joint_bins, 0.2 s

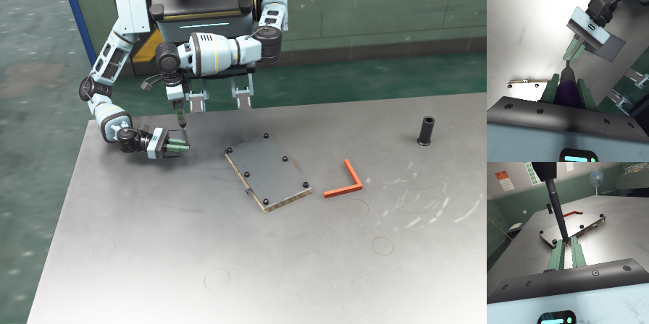R joints 46 40 -39 98 -51 45 -87, 477 -92 103, 18 98 -8, 98 -18 0, 14. L joints 123 -3 -84 75 -85 98 -2, 478 -87 261, 0 1 -100, -99 -17 0, 34. Torso joints 415. Base. Camera 1749 168 1287, -70 -4 -71, 2 100 -8

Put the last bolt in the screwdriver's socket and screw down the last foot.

128 128 128 128 128 128 128 32 128 128 128 128 128 128 128 1 128 128 128 128
